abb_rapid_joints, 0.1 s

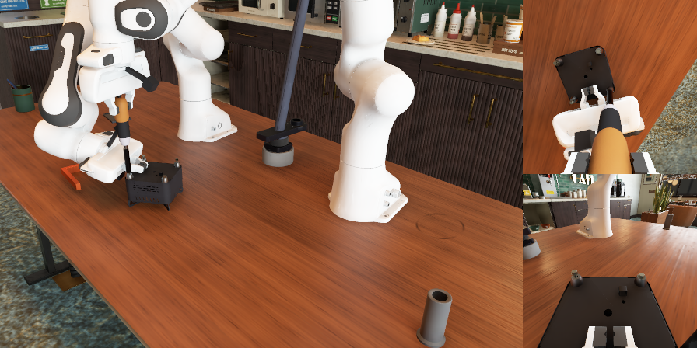R joints 2 38 15 119 59 78 26, 451 -55 855, -59 77 -25, 79 61 0, 5. L joints 27 11 16 115 -4 55 -22, 494 -37 1030, 0 0 -100, 92 39 0, 34. Camera 975 980 1368, -61 -66 -43, -74 67 1
T_ROB_R: MoveAbsJ [2.2,37.9,15.1,118.6,58.5,78.4,26.2], vmax, fine, tool0;
T_ROB_R: g_MoveTo 5.5;
T_ROB_L: MoveAbsJ [26.7,10.7,16.4,114.8,-3.7,54.7,-22.2], vmax, fine, tool0;
T_ROB_L: g_MoveTo 34.0;

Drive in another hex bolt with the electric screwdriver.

T_ROB_R: MoveAbsJ [2.4,38.3,15.0,118.6,58.4,77.8,26.1], vmax, fine, tool0;
T_ROB_R: g_MoveTo 7.7;
T_ROB_L: MoveAbsJ [26.7,11.0,16.4,115.5,-3.7,53.7,-22.2], vmax, fine, tool0;
T_ROB_L: g_MoveTo 27.7;
